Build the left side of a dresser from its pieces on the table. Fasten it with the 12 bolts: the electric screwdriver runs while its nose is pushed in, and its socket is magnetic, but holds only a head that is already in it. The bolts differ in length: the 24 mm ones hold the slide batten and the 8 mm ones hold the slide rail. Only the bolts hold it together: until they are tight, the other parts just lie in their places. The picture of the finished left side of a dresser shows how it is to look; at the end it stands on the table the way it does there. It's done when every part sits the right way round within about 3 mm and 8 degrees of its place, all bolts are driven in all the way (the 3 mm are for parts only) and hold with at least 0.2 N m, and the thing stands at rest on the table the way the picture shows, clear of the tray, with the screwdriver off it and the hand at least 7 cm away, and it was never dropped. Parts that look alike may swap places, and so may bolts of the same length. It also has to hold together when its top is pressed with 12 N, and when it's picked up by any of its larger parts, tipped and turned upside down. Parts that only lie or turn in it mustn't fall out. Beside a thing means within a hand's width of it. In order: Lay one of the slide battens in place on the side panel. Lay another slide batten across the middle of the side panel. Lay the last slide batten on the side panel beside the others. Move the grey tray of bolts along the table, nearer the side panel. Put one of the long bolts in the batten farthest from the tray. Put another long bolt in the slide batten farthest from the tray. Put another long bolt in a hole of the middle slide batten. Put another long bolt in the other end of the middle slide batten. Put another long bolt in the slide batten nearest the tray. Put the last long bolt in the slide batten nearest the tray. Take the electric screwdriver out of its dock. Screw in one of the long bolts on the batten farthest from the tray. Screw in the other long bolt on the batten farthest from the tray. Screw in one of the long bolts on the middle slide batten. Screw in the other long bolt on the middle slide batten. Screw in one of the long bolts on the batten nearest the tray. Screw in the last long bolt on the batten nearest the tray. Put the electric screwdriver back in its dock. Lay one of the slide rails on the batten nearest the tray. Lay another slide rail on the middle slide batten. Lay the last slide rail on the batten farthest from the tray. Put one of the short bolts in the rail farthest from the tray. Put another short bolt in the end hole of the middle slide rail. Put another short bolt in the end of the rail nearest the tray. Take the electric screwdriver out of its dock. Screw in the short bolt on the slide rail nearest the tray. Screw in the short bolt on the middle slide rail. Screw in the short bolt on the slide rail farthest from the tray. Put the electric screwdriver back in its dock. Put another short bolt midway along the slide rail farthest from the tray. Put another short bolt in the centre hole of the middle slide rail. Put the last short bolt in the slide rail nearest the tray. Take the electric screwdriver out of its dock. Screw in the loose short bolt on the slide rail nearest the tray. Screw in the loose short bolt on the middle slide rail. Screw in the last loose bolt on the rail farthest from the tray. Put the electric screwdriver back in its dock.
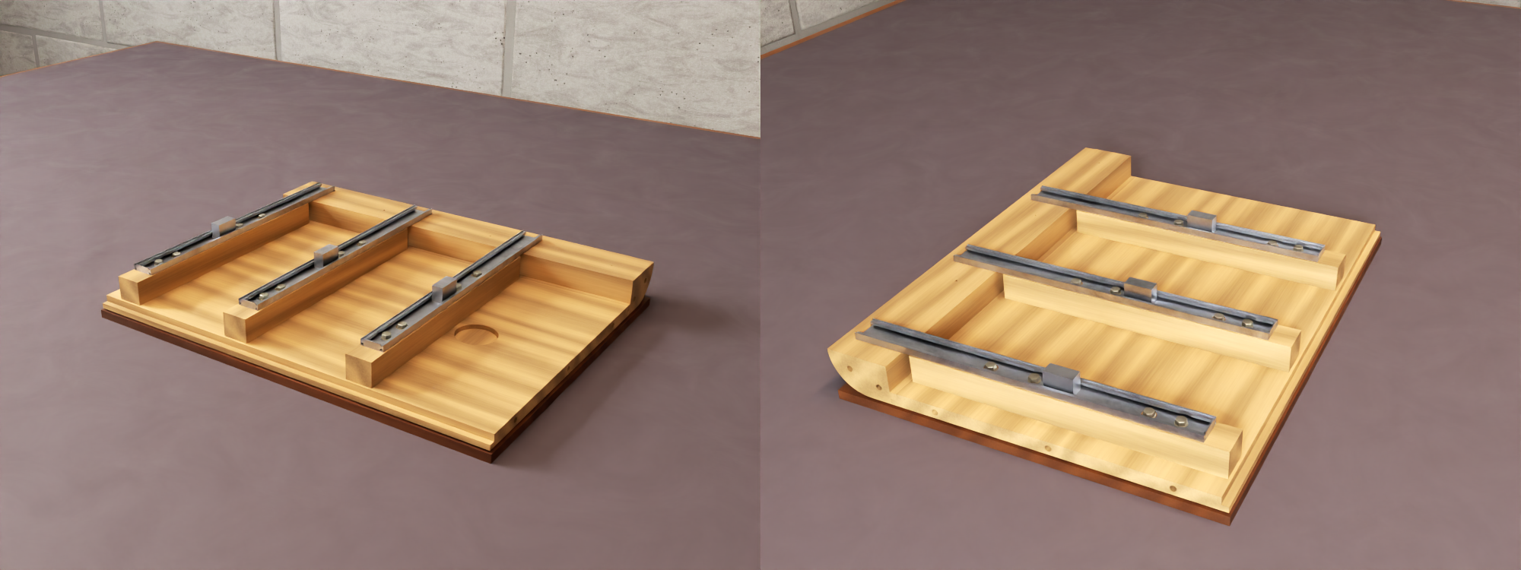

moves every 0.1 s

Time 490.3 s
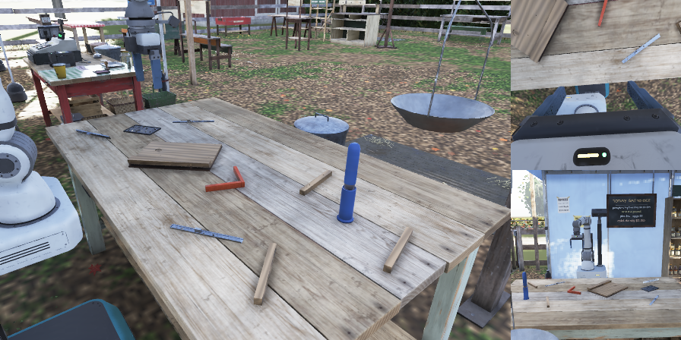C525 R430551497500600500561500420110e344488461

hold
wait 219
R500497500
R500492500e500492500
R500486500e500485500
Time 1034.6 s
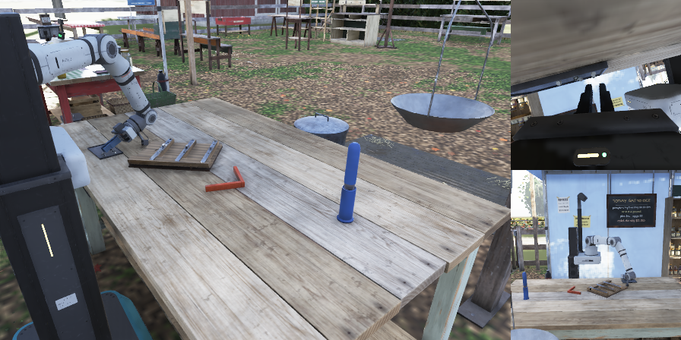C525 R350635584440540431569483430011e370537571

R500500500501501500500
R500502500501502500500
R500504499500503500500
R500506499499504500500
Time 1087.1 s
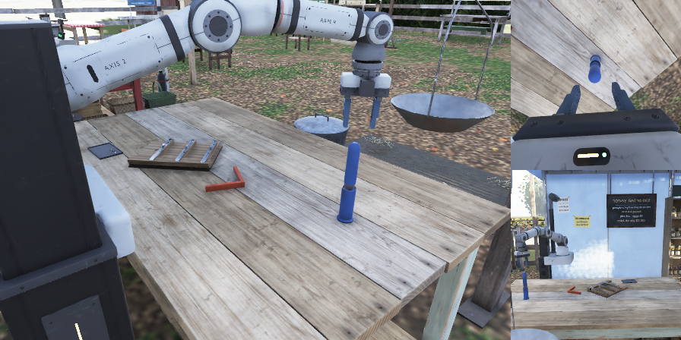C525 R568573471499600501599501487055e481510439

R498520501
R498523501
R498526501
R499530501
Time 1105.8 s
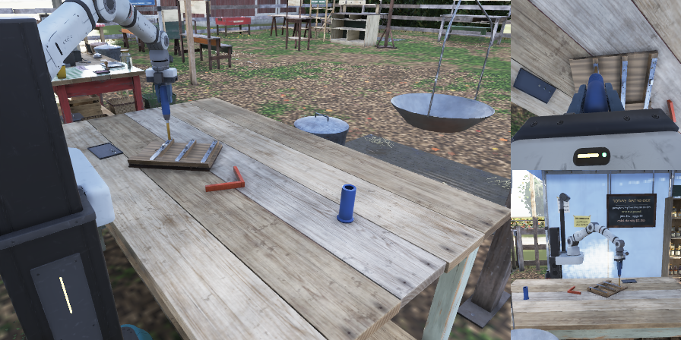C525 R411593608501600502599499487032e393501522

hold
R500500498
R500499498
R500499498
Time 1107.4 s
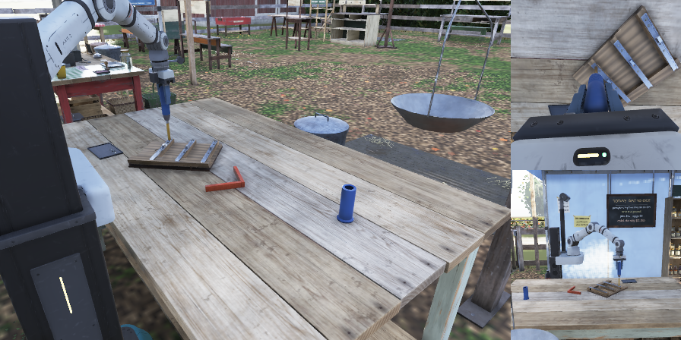C525 R412593607502600501566499425032e392500521

R501499500500525500500
R500499499500526500500
R500499499500526500500
R500499499500520500500
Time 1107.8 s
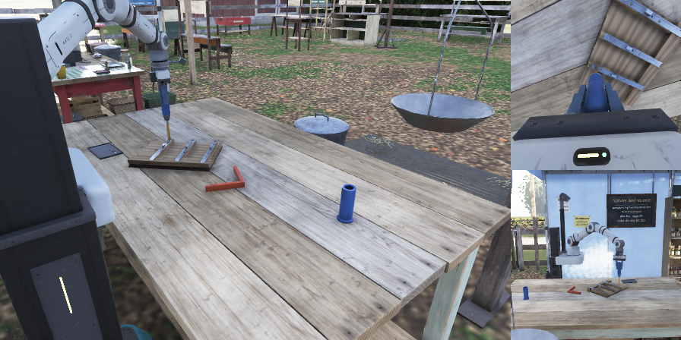C525 R412593607503600500534499406032e392501521

R500499500499510500500
hold
R500500500500500500500
hold
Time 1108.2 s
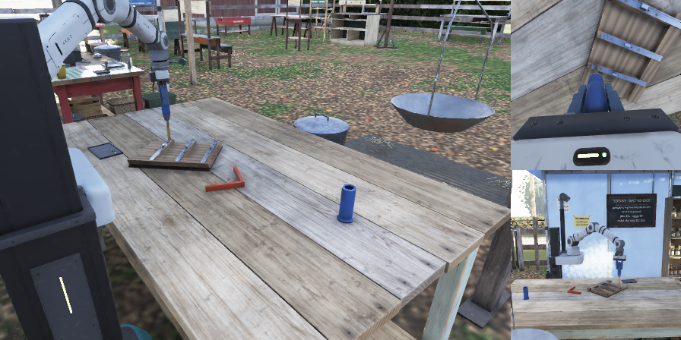C525 R412593607503600500529499404032e392501522

hold
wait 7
R500501500
R500503500
R500505500
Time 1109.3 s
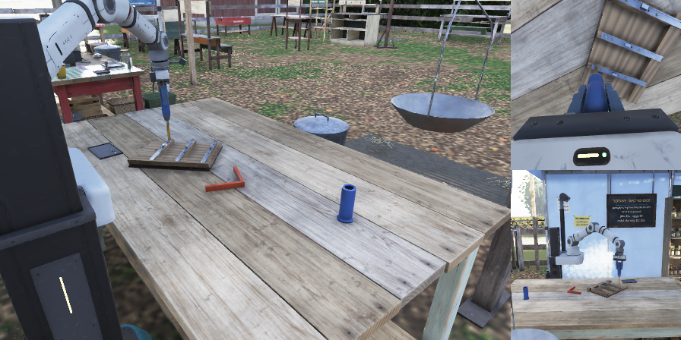C525 R412594607503600500529499404032e392501522

R500507500
R500509500
R500508500
R500508500
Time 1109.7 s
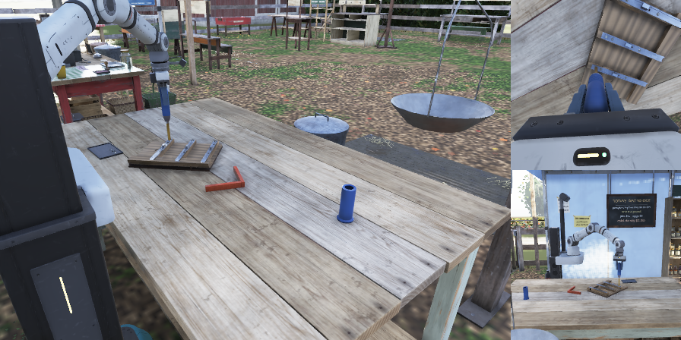C525 R412594607503600500529499404032e392502522

hold
hold
hold
R500508500
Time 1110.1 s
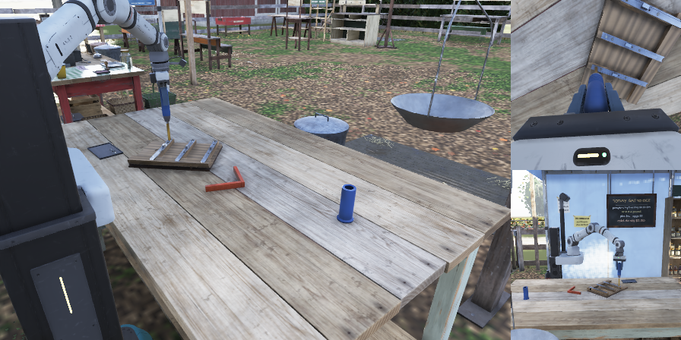C525 R412594607503600500529499404032e392502522

hold
hold
R500508500
hold
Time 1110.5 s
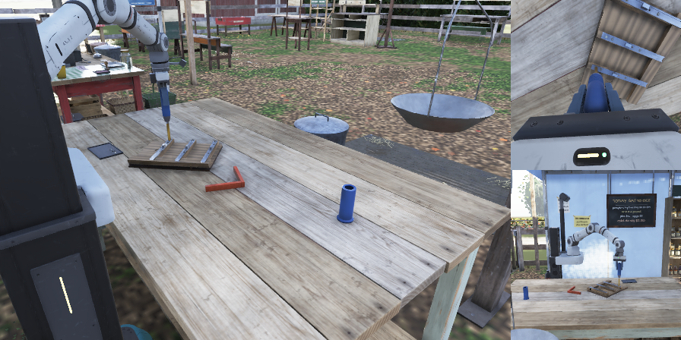C525 R412595607503600500529499404032e392502522

R500508500
hold
R500508500
hold
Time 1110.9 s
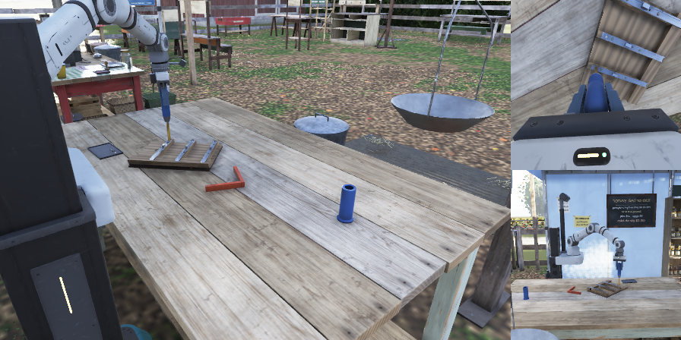C525 R412595607503600500529499404032e392502522

R500509500
hold
hold
hold
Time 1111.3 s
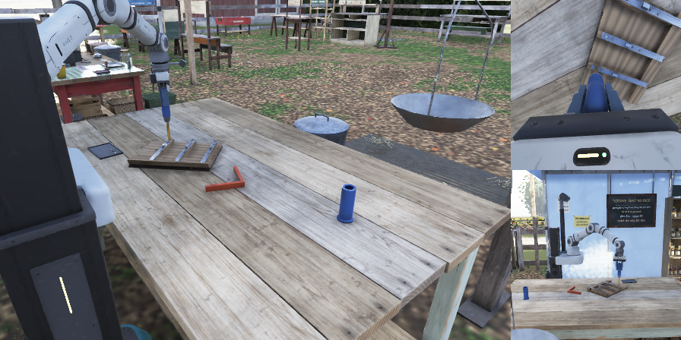C525 R412595607503600500529499404032e393502522

hold
hold
hold
hold
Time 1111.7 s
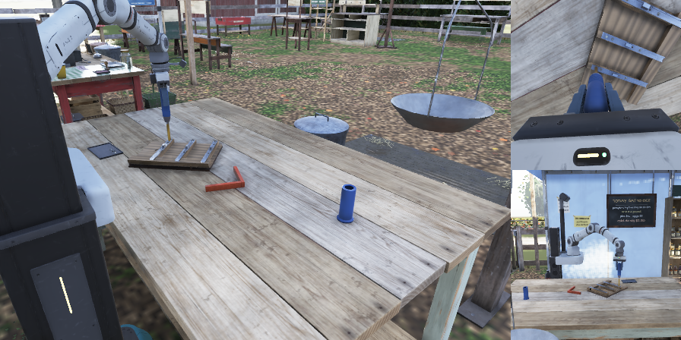C525 R412595607503600500529499404032e393502522

hold
hold
R500508500
hold
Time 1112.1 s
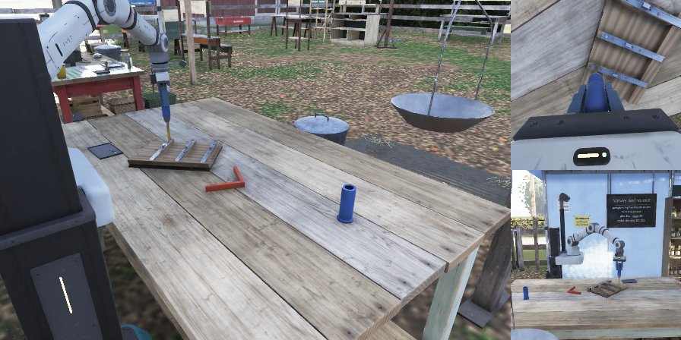C525 R412595607503600500529499404032e393502522

hold
hold
hold
hold
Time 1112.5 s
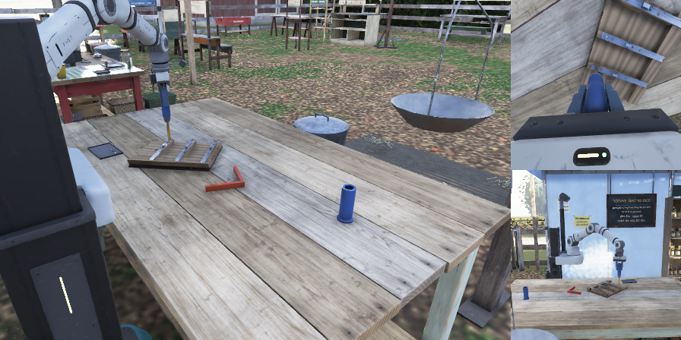C525 R412595607503600500529499404032e393502522

R500506500
R500503500
R500501500
R500499500
R500499500
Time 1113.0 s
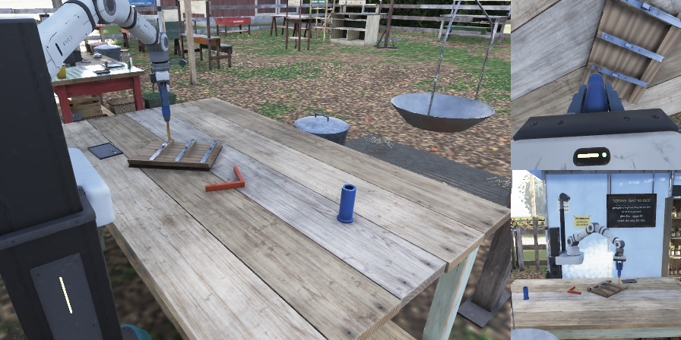C525 R412594607503600500529499404032e392502522

hold
hold
hold
hold
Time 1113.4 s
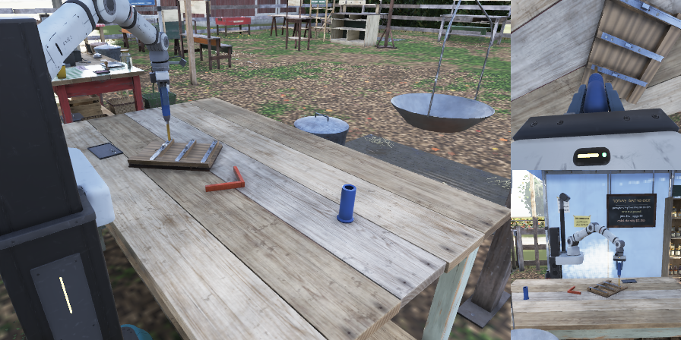C525 R412594607503600500529499404032e392502522

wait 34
R500499500
R500498500
R500497500
R500495500
R500494500
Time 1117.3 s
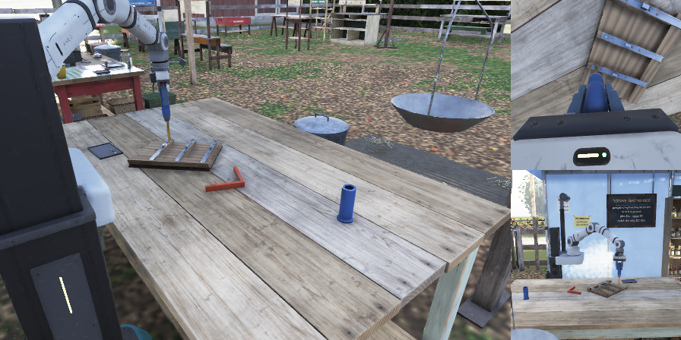C525 R412594607503600500529499404032e392501522

R500492500
R500491499
R500491499
R501489499
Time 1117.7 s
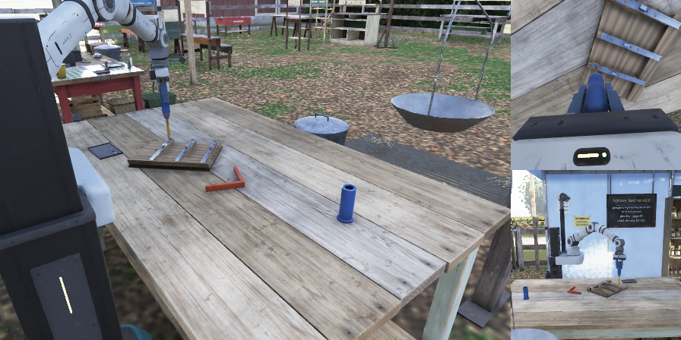C525 R412591607503600500529499404032e392500521

R503490499
R506492499
R513493499
R522491498
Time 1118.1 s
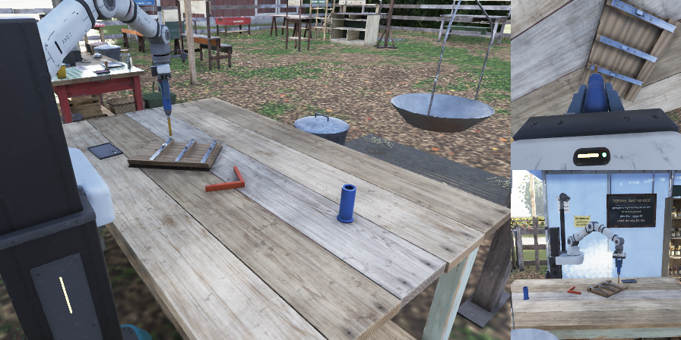C525 R415587606503600500529499404032e394499520

R531491497
R539492497
R540496497501500500500
R536500496
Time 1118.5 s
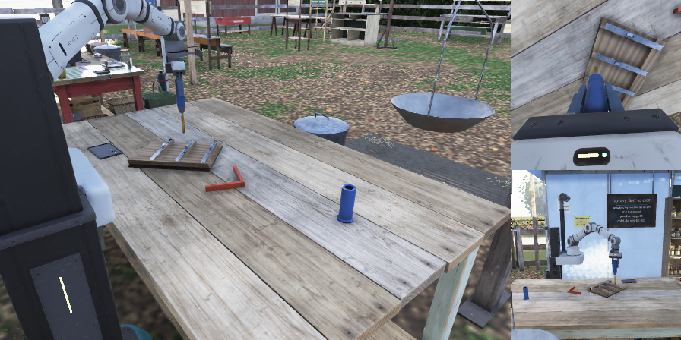C525 R430585605502600500529500404032e401502519

R527501496
R517501497
R509500499
R504499500
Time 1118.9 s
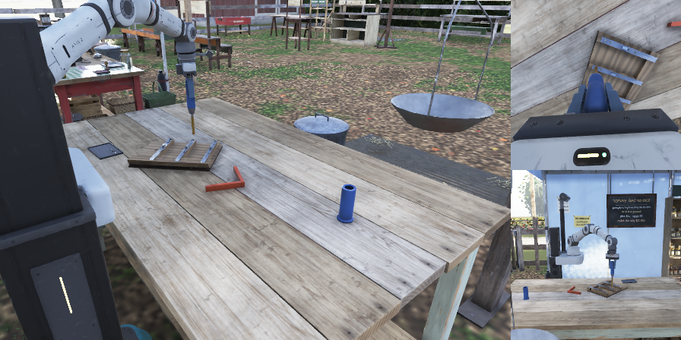C525 R439586604503600501529500404032e406504519

R501499500
hold
hold
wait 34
R499500499
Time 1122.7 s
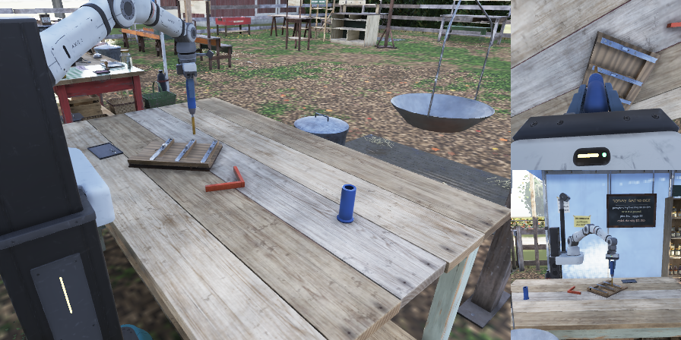C525 R439586604503600501529500404032e406504519

R498502499
R496504499
R495507499
R495508499
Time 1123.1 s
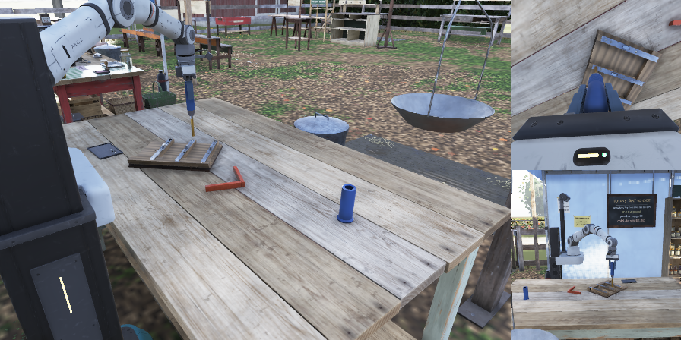C525 R438588604503600501529500404032e405504519

R496506500
R497504500
R499503499
R500503499
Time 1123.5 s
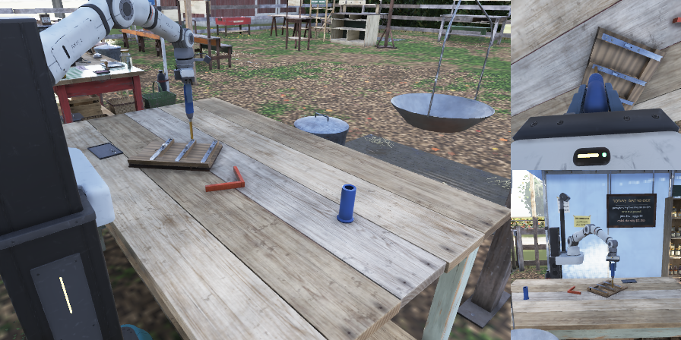C525 R436591604503600501529500404032e405505520

R500503500
R500502500
R500502500
R500501499
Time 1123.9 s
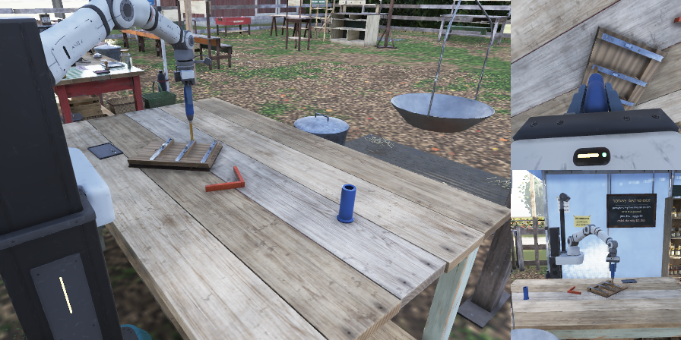C525 R436593604503600501529500404032e405505520

R500501500
R500501500
hold
hold
hold
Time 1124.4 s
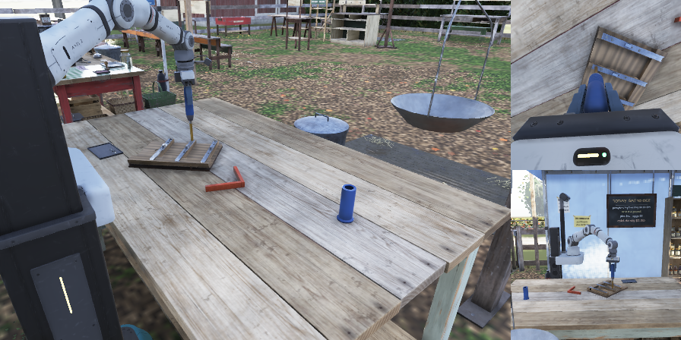C525 R436593604503600501529500404032e405506520

hold
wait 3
R500500499
hold
R500499498
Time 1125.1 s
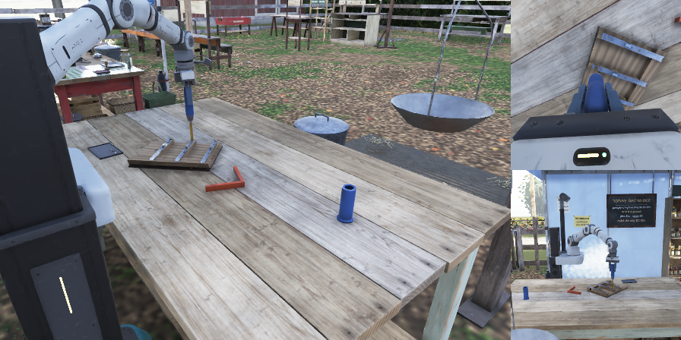C525 R436593604503600501529500404032e405505520

R500499498
R500499498
R500499498
R500499498
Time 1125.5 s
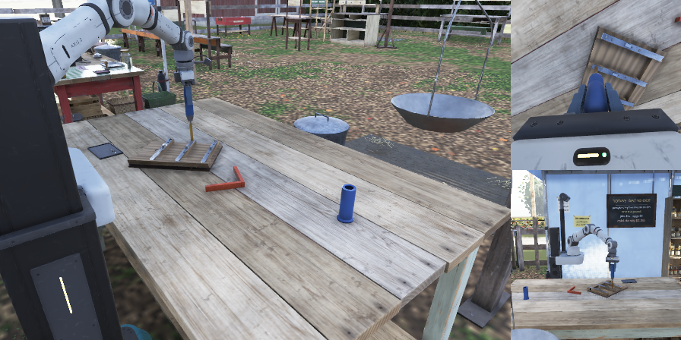C525 R436593603503600502529501404032e405504519

hold
R500500500499495500500
R499499501500484500500
R499499501500477500500
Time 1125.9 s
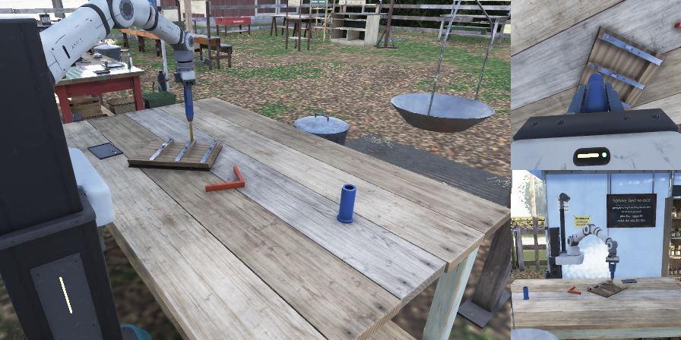C525 R436593603502600501539500408032e405504520

R500498500500475500500
R500498500500475500500
R500498500500475500500
R500498500500474500500
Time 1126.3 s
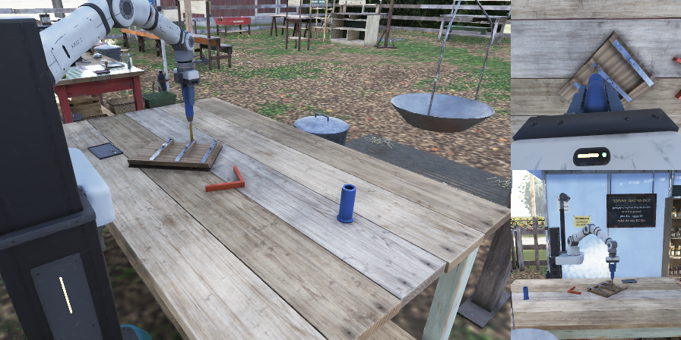C525 R436593603502600502570500429032e405504519

R500498500500474500500
R500499500500475500500
R500499500500475500500
R499499500500475500500
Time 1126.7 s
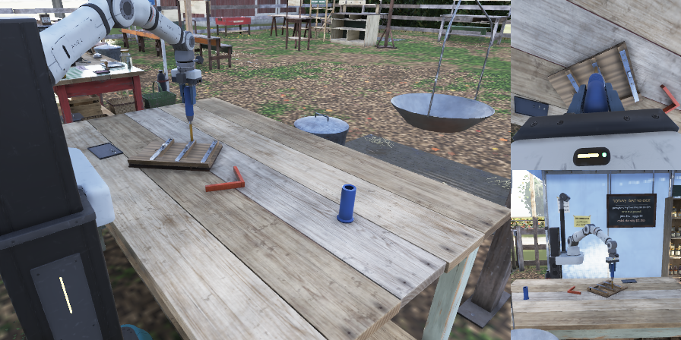C525 R436593603501600502592500461032e405504519

R499498500500475500500
R500498500500480500500
R500499499
R500500499500498500500
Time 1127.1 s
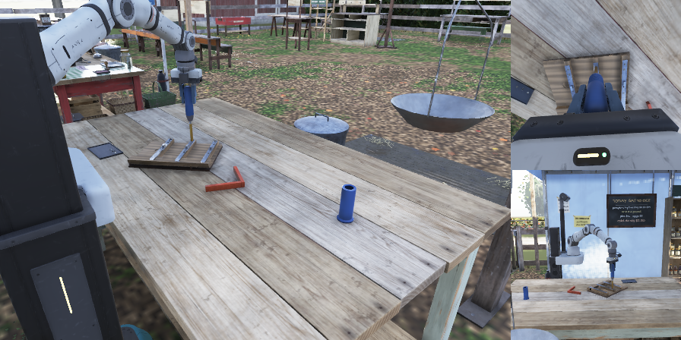C525 R436593604500600502599500487032e406504519

R500500500
hold
hold
hold
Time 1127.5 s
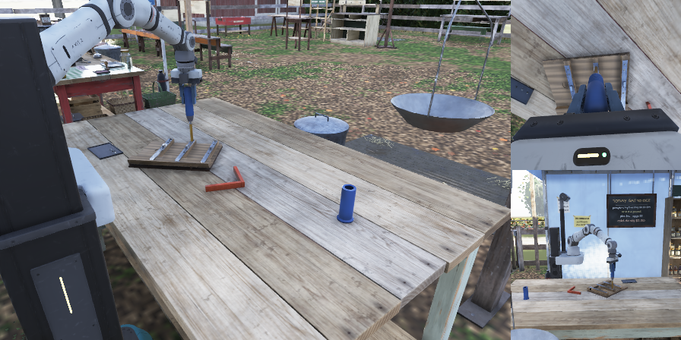C525 R436593604500600502599500487032e406505520

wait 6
R500501500
R500504500
R500507500
R500509500
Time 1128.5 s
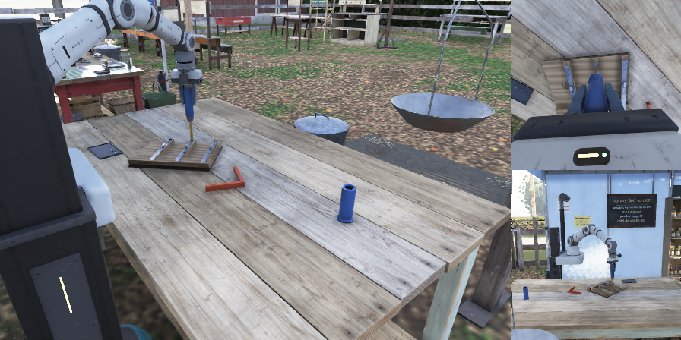C525 R436594604500600502599500487032e406505520

R500509500
hold
hold
R500508500
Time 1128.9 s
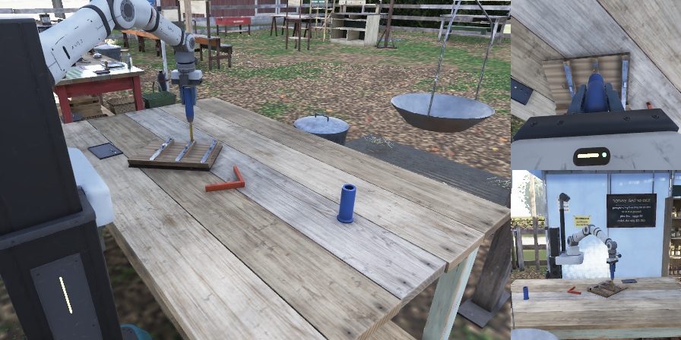C525 R436594604500600502599500487032e406506520

hold
hold
R500508500
hold
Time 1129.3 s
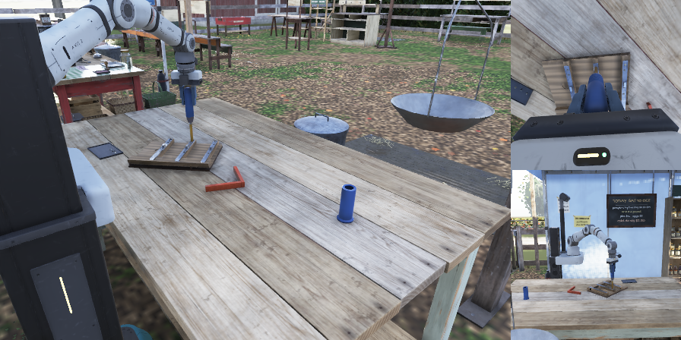C525 R436594604500600502599500487032e406506520

hold
R500508500
hold
R500509500
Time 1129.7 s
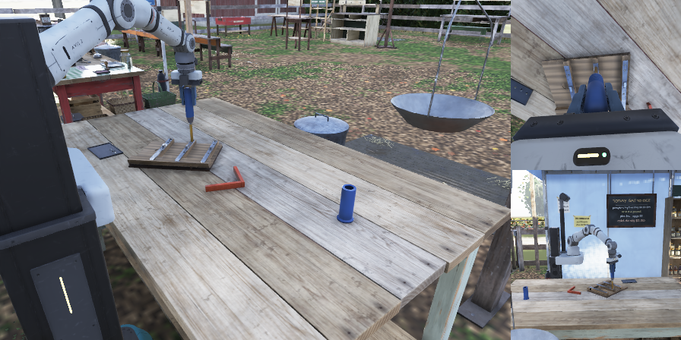C525 R436595604500600502599500487032e406506520

hold
hold
hold
hold
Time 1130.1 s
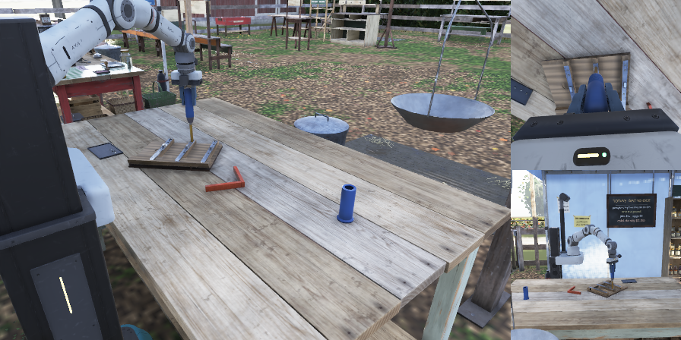C525 R436595604500600502599500487032e406506520

hold
R500509500
hold
hold
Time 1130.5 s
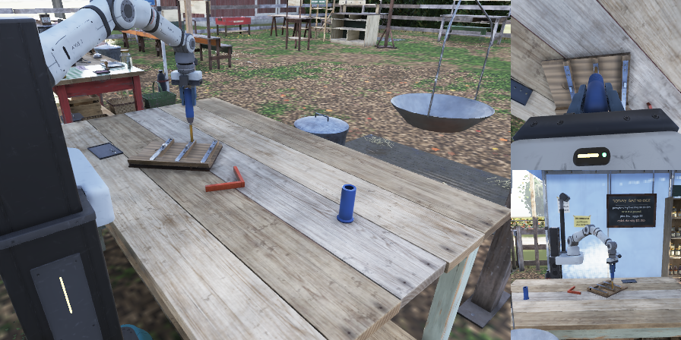C525 R436595604500600502599500487032e406506520

hold
hold
hold
hold
